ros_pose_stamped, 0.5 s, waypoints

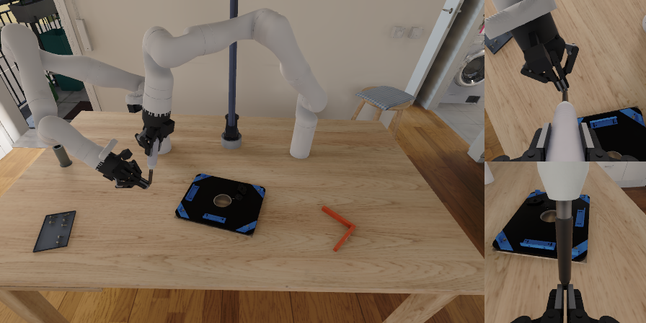R 410 -297 117, 7 78 -62, 100 -10 -1, 3. L 416 -229 282, -2 -25 -97, -88 46 -10, 30. Camera 1072 28 783, -77 2 -64, 0 100 4
right_pose: {position: {x: 0.4102, y: -0.2970, z: 0.1175}, orientation: {x: -0.668, y: -0.604, z: -0.320, w: 0.295}}
right_gripper: {position: 0.0027}
left_pose: {position: {x: 0.4160, y: -0.2287, z: 0.2817}, orientation: {x: 0.510, y: -0.851, z: 0.102, w: 0.075}}
left_gripper: {position: 0.0296}

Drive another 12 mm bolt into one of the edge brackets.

right_pose: {position: {x: 0.4103, y: -0.2970, z: 0.1184}, orientation: {x: -0.667, y: -0.604, z: -0.321, w: 0.296}}
right_gripper: {position: 0.0000}
left_pose: {position: {x: 0.4162, y: -0.2286, z: 0.2842}, orientation: {x: 0.510, y: -0.851, z: 0.102, w: 0.076}}
left_gripper: {position: 0.0002}
